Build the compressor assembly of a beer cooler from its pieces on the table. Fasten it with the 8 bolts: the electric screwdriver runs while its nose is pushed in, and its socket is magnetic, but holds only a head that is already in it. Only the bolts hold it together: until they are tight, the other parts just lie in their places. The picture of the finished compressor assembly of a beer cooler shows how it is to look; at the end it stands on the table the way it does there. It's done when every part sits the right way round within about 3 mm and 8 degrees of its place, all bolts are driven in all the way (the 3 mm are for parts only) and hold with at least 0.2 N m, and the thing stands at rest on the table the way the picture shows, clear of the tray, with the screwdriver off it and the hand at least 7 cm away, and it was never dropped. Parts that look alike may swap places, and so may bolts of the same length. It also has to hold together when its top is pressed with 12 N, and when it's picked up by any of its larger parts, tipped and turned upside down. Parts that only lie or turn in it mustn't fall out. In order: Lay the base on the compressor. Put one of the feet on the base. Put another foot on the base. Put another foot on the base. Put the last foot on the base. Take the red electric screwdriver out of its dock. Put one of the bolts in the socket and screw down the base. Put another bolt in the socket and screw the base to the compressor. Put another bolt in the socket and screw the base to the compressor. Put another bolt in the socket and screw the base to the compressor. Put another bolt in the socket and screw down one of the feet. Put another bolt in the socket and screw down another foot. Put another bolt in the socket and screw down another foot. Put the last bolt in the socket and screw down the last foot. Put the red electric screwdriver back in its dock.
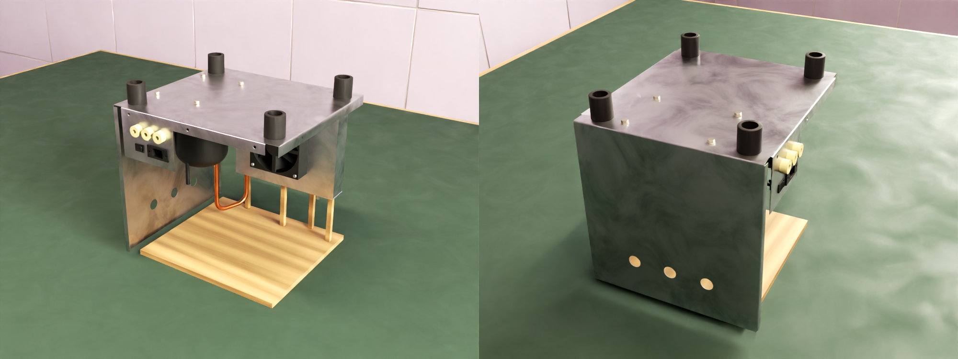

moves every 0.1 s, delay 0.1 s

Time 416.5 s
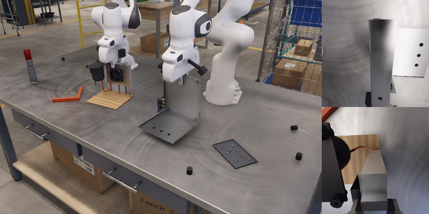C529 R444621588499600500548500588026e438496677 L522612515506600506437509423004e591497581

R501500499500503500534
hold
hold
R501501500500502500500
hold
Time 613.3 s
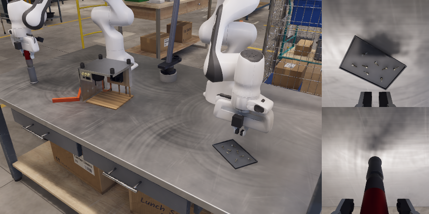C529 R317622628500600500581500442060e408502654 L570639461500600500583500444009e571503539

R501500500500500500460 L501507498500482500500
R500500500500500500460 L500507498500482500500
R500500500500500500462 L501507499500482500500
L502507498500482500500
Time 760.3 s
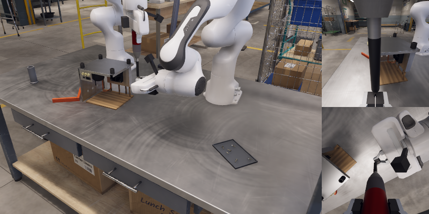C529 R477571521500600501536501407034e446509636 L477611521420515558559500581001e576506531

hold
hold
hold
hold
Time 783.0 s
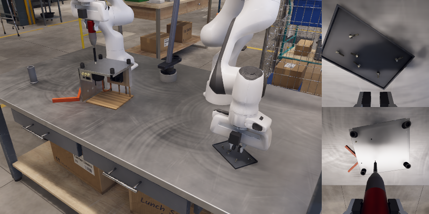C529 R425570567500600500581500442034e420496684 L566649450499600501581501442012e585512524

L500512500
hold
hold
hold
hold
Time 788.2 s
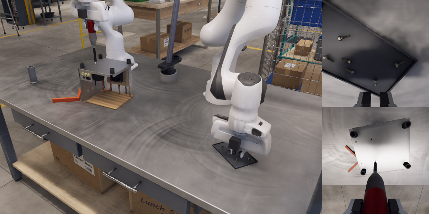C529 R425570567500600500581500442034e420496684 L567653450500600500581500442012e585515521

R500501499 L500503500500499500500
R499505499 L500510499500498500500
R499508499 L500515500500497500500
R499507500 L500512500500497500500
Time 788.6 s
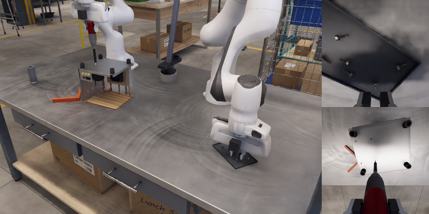C529 R424572566500600500581500442034e420496684 L567656449500600500582500443012e585516519

R500504500 L500507500
R500503500 L501504499
R500502500 L500503500
R500501500 L500502500
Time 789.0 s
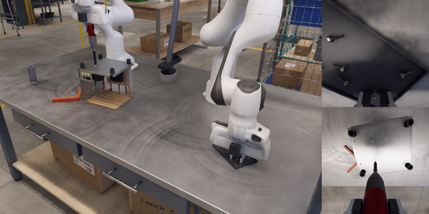C529 R424574566500600500581500442034e420496683 L567659449500600500584500445012e585518517

hold
L501501500
hold
L500501500
hold
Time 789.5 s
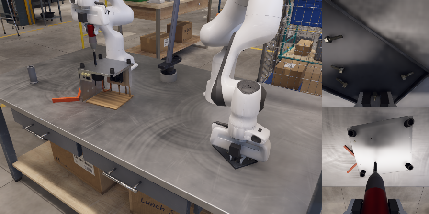C529 R424574566500600500581500442034e420496683 L567659449500600500584500445012e585519516

hold
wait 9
R500501500
R500502501 L500499500
hold
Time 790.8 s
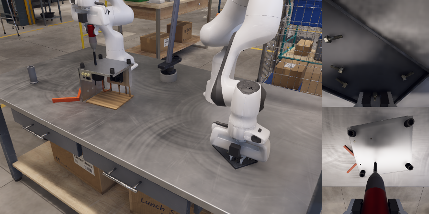C529 R424575566500600500581500442034e420496683 L567659449500600500584500445012e585519516

R500500500
R500500500
R500501500
hold
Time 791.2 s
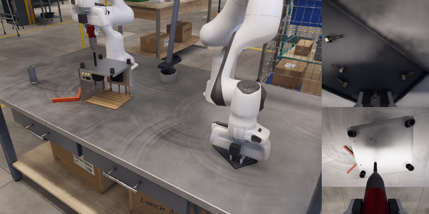C529 R424575566500600500581500442034e420496683 L567659449500600500584500445012e585519516

hold
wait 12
R500497500
R500496500
hold
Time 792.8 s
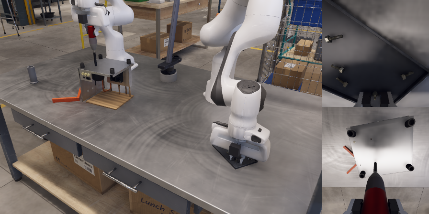C529 R424575566500600501581500442034e420496683 L567659449500600500584500445012e585519516

R499499499
R500501499
R500502499
hold
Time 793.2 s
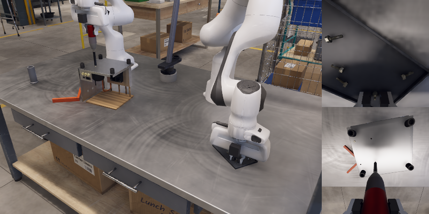C529 R424575566500600501581500442034e420496683 L567659449500600500584500445012e585519516

hold
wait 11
R500498500 L500501500
R500497501
R500496501
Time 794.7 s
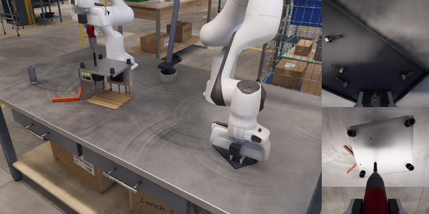C529 R424575566500600501581500442034e420496682 L567659449500600500584500445012e585519516

R500498501
R500500501
R500501500
R500501500
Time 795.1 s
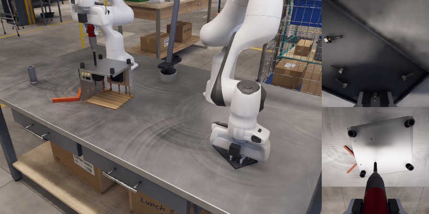C529 R424575566500600500581500442034e420496683 L567659449500600500584500445012e585519516

R500501500
hold
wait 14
R500498500
R500496499
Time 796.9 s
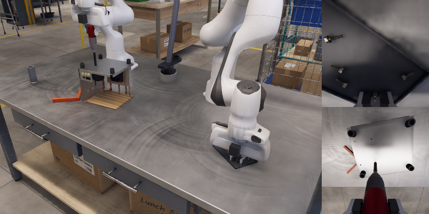C529 R424575566500600500581500442034e420496683 L567659449500600500584500445012e585519516

hold
hold
R500500500
R500501500
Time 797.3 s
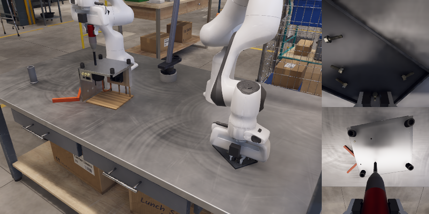C529 R424575566500600500581500442034e420496683 L567659449500600500584500445012e585519516

R500501500
R500501500
hold
hold
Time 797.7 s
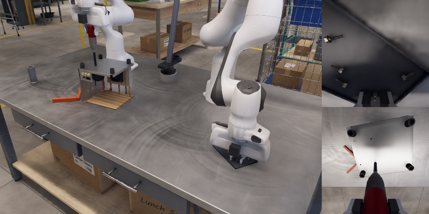C529 R424575566500600500581500442034e420496683 L567659449500600500584500445012e585519516

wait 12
R501498500 L500499500
R501496500
L500499500
hold
hold
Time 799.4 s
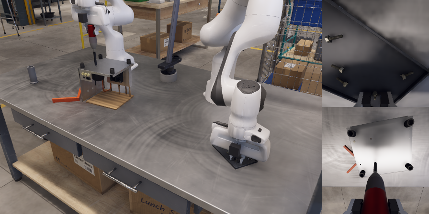C529 R424575566500600500581500442034e420496683 L567659449500600500584500445012e585519516

R500501500
hold
R499502500
hold
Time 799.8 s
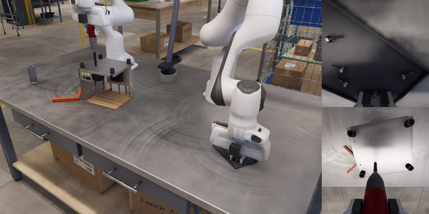C529 R424575566500600500581500442034e420496683 L567659449500600500584500445012e585519516

hold
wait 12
L500500500500500500488
R500498500
R501496500
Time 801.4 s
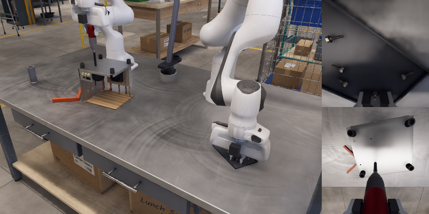C529 R424575566500600500581500442034e420496683 L567659449500600500584500445011e585519516

hold
hold
R500500501 L502499501
R500501501 L504498501
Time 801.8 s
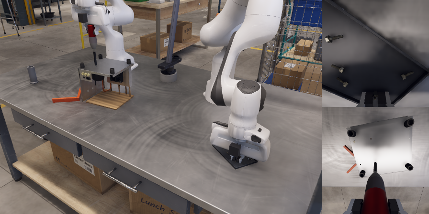C529 R424575566500600500581500442034e420496683 L567659449500600500584500445006e585519516

R500501500 L504499500
R500501500 L501501500
hold
R500500500 L500500500500500500514
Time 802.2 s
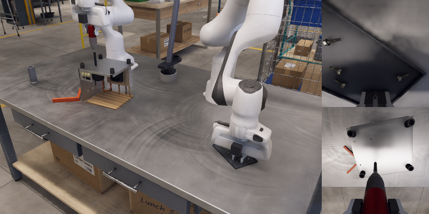C529 R424575566500600501581500442034e420496683 L568659450500600500584500445006e585518517

L500500500500500500505
hold
hold
hold
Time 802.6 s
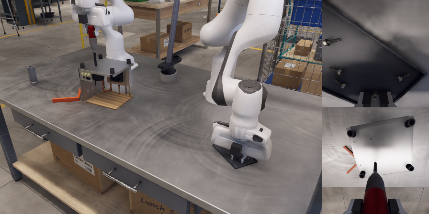C529 R424576566500600500581500442034e420496683 L568659450500600500584500445011e585518517

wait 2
L499500498
L498499496
L497500496
L498501496
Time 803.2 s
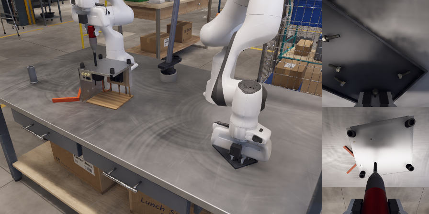C529 R424576566500600500581500442034e420496683 L567659448500600500584500445011e585519516

hold
hold
L500500500
hold
L500501500
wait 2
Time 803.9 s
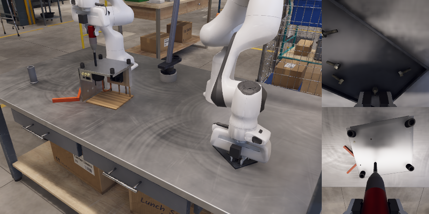C529 R424576566500600500581500442034e420496683 L567659448500600500584500445011e585519516

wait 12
R500501500
R500503500 L500499500
R500504500
hold
hold
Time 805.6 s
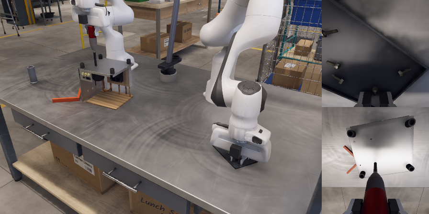C529 R424576566500600501581500442034e420496682 L567659448500600500584500445011e585519516

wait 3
R500503500
hold
hold
R500503500
hold
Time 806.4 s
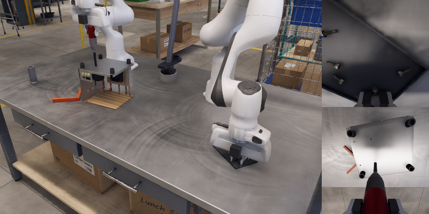C529 R424576566500600501581501442034e421496682 L567659448500600500584500445011e585519516

hold
hold
hold
hold
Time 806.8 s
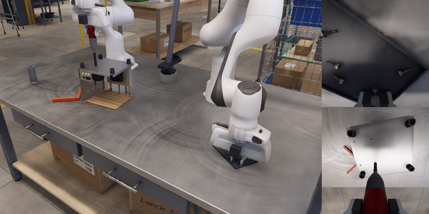C529 R424576566500600501581501442034e421496682 L567659448500600500584500445011e585519516

R500503500
hold
R500504501
hold
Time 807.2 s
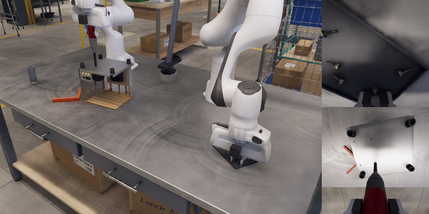C529 R424576566500600501581501442034e421496682 L567659448500600500584500445011e585519516

hold
hold
R500504501
hold
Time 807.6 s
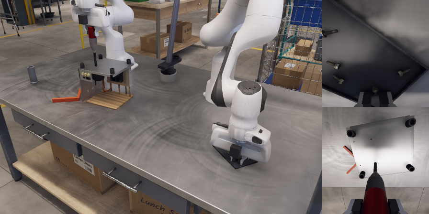C529 R424576566500600500581500442034e421496682 L567659448500600500584500445011e585519516

hold
hold
hold
R501504500
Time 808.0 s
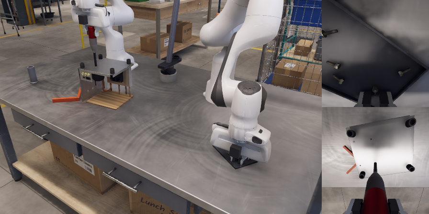C529 R424576566500600500581500442034e420496683 L567659448500600500584500445011e585519516

hold
hold
hold
hold
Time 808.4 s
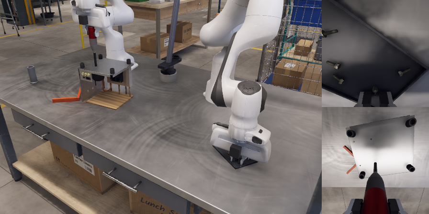C529 R425577566499600501581501442034e421496682 L567659448500600500584500445011e585519516

hold
hold
hold
hold
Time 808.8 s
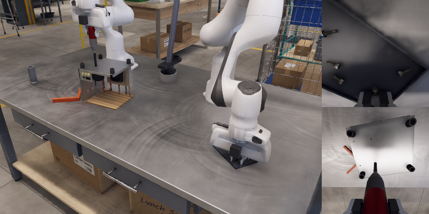C529 R425577566499600501581501442034e421496682 L567659448500600500584500445011e585519516

hold
R500503501
hold
hold
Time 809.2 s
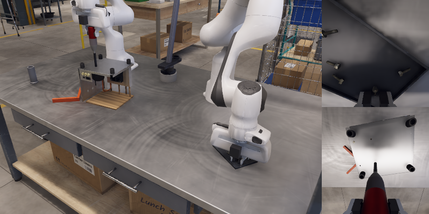C529 R424577566500600500581501442034e421496682 L567659448500600500584500445011e585519516

R500503500
hold
hold
hold
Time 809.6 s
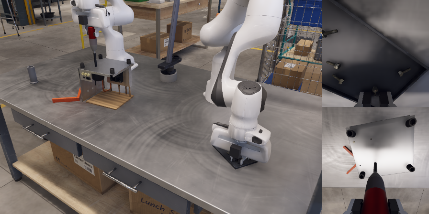C529 R424577566500600501581501442034e421496682 L567659448500600500584500445011e585519516

hold
R500501501
R500499500
hold
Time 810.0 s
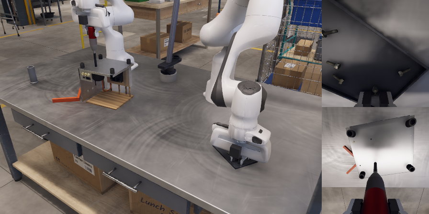C529 R424576566500600500581500442034e421496682 L567659448500600500584500445011e585519516

hold
hold
hold
hold
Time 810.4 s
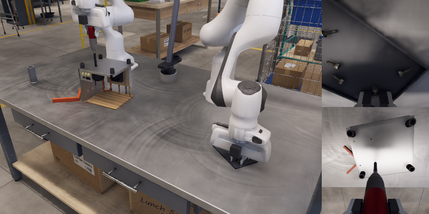C529 R424576566500600501581501442034e421496682 L567659448500600500584500445011e585519516

hold
hold
hold
hold
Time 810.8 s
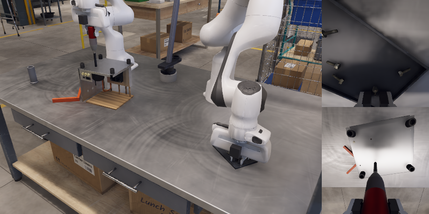C529 R424576566500600501581501442034e421496682 L567659448500600500584500445011e585519516

hold
hold
hold
L500500500500500500489
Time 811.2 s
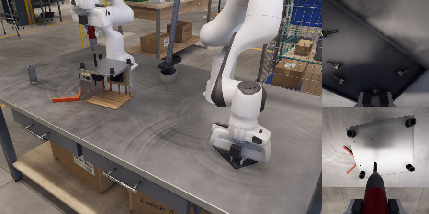C529 R424576566500600501581500442034e421496682 L567659448500600500584500445011e585519516

R500502500
R500503501
R500504500
hold
